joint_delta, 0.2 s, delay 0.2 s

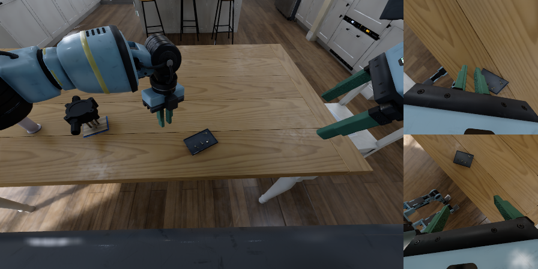R joints 113 71 -54 129 -72 89 2, 404 -251 1048, 22 37 -91, 87 -50 0, 102. L joints 123 21 -97 84 -84 95 105, 534 114 879, -12 15 -98, 66 -72 -19, 17. Torso joints 369. Base. Head -1 54. Camera 201 -1 1260, 59 -1 -81, -2 -100 0

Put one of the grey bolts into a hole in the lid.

R536497491493516509504500 L490411453502482432835500 T489 B500500500
